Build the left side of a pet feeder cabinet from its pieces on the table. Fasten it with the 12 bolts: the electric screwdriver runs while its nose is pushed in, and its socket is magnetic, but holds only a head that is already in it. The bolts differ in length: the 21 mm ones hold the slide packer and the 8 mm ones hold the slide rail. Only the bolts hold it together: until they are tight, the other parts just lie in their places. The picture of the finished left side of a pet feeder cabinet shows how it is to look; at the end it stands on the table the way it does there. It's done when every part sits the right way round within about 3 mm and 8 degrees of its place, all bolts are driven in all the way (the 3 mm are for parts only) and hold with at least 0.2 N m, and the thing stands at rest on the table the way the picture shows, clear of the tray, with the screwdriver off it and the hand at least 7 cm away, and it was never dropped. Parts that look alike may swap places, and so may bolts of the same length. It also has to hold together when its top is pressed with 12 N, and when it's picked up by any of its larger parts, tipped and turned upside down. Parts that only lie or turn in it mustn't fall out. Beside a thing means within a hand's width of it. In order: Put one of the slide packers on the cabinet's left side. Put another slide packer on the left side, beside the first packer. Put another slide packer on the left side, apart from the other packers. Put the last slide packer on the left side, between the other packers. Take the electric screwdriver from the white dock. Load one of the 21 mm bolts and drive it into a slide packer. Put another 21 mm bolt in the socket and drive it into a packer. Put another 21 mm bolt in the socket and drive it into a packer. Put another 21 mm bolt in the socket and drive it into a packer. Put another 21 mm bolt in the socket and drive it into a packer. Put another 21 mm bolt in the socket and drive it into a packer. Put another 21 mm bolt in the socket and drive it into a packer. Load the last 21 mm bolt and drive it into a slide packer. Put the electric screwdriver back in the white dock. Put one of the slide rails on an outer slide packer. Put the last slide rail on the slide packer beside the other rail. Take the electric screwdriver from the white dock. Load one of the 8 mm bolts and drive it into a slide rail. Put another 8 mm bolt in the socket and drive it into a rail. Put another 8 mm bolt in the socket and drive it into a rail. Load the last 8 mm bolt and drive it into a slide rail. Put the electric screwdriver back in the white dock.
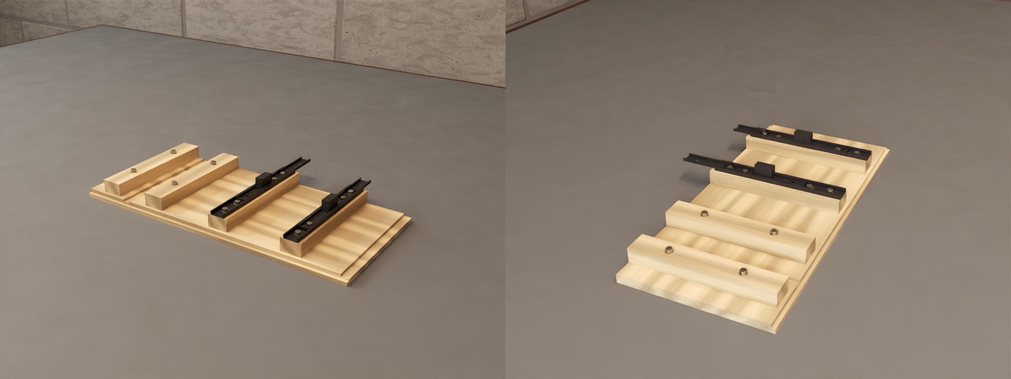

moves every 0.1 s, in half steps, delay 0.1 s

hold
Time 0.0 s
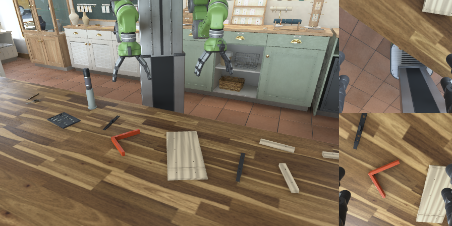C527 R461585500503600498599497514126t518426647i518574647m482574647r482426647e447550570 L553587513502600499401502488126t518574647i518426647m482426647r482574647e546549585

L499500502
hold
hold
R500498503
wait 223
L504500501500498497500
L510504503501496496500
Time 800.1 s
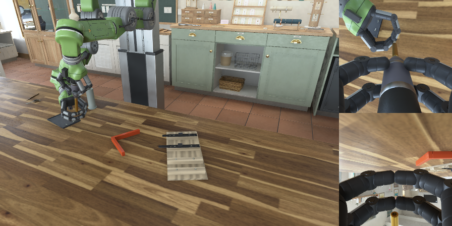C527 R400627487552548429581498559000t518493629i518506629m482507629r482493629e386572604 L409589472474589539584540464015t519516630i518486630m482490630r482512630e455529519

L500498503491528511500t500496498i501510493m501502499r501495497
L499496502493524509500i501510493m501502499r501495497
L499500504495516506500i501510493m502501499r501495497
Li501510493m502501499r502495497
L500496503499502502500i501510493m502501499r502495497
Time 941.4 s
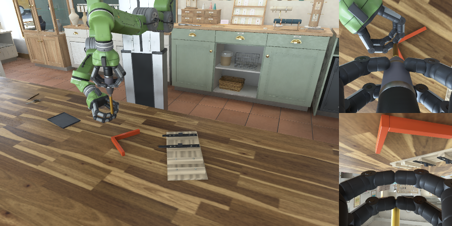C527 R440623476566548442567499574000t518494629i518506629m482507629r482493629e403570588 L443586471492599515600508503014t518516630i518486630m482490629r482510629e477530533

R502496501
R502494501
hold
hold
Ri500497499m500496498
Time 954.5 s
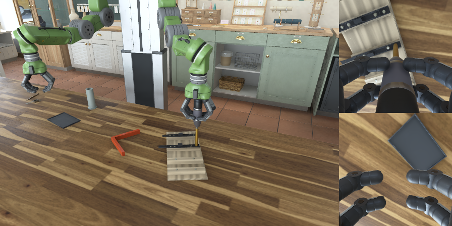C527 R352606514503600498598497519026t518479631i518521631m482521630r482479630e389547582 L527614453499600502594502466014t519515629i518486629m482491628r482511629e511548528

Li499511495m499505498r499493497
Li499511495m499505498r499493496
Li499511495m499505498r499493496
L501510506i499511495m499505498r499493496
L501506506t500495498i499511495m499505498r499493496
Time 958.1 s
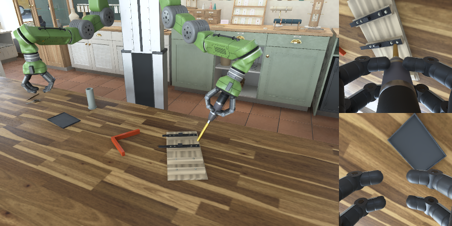C527 R353606513503600498598497519026t518479631i518521631m482521630r482479630e389547582 L542610458453588489584540463013t519515629i518486630m482492628r482511629e532544531

Li499511494m499503498r499492496
Li499511494m499503498r499492496
Li499511494m499504498r499492496
Li499511493m499503498r499492495
Li499511493m499503498r499492495
Li499511493m499503498r499492495
Li499511493m499503498r499492496
Li499511493m499503498r499492496
Li499511493m499503498r499492495
Li499511493m499503498r499492495
Li499511493m499503498
Li499511493m499503498
Li499511493m499503498
Lt499495496i499511493m499503498r499492496
Li499511493m499503498r499492496
Li499511493m499503498r499492496
Li499511493m499504498r499493496
Li499511493m499504498r499493496
Lt500494496i499511493m499504498r499493496
Li499511493m499504498r499493496
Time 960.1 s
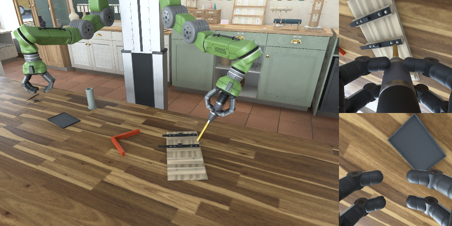C527 R353606513503600498598497519026t518479631i518521631m482521630r482479630e389547582 L542610458453588489584540463013t519515630i518486630m482491628r482511629e532544531

Li499511493m499503498r499493496
Li499511493m499503498r499493496
Li499511493m499503498r499493496
Li499511493m499503498r499493496
Li499511493m499503499r499493496
Li499511493m499503499r499493496
Li499511493m499503499r499493496
Li499511493r499492496
Li499511493r499492496
Li499511493r499492496
Lm499503498
Lm499503498
Lm499503498
hold
Lm499503499
Lm499503499
Lm499503499
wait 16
L498492503i500512492
L498480503
L498462503
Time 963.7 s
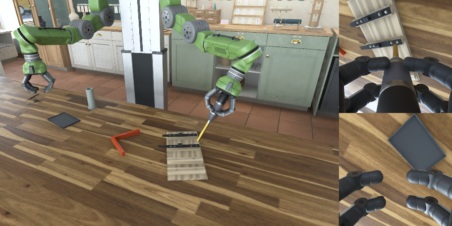C527 R353606513503600498598497519026t518479631i518521631m482521630r482479630e389547582 L542609458454588489584540463013t519515630i518486630m482492629r482511629e532543531

L499434504
L498414506
L491404508
L477412513501500498500
L453432524502500494500
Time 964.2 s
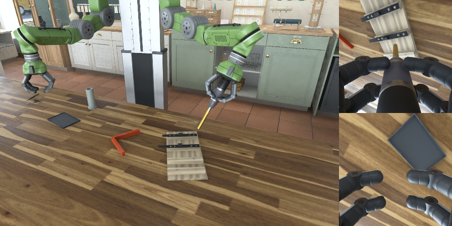C527 R353606513503600498598497519026t518479631i518521631m482521630r482479630e389547582 L542593458454588488584539463013t519515630i518486630m482492629r482511629e531538533

L429456535503502492500
L408476545505502491500
L398486549505502491500
L393492551505500491500
L393494551505500491500
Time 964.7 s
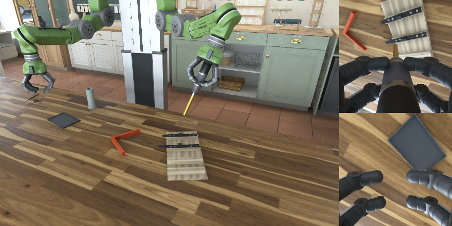C527 R352606513503600499598497519026t518479631i518521631m482521630r482479630e389547582 L524583467461592490587533464013t519515629i518486630m482492629r482511629e517539543

L393496551505502491500
L395496552506502489500e450514550
L395494552506502489500e457520545
L396494551505500491500
L395494549505500491500e466514537
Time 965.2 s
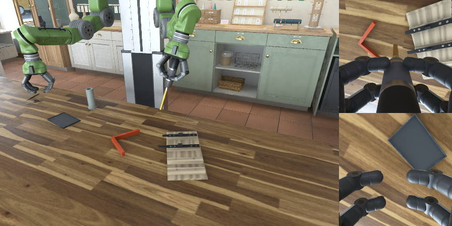C527 R352606514503600499598497520026t518479631i518521631m482521630r482479630e389547582 L498583479471595493590525465013t519515629i518486630m482492629r482511629e503544558

Re498492499 L393494551506500489500
L395496552506502489500e472508526
L395494552505502491500
L395498552505500491500r500493496e474508513
Re498492499 L395494549506500489500
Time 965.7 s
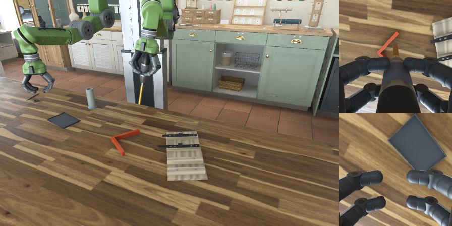C527 R352606514503600499598497519026t518479631i518521631m482521630r482479630e389548582 L471582492481598496592517465013t519515629i518486630m482492629r482510629e496546567

L393498551506500489500e472498500
L392496552505500491500
L394500554505500491500
L395496552503502490500
L401498552503502490500
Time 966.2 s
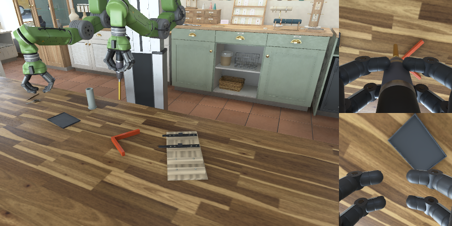C527 R352606514503600498598497519026t518479631i518521631m482521630r482479630e389547582 L445582505491600499594508466013t519515629i518486630m482492629r482510629e488545568

L410498546505500491500
L433496534504500495500
L457496522502500497500
L481496511
L496496505
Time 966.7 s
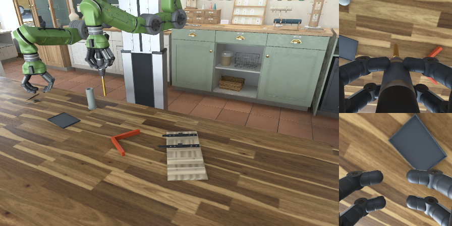C527 R352606514503600498598497519026t518479631i518521631m482521630r482479630e389547582 L424582515499600502594501466013t519515629i518486630m482492629r482510629e478539565

hold
hold
hold
B495496495
B484488483
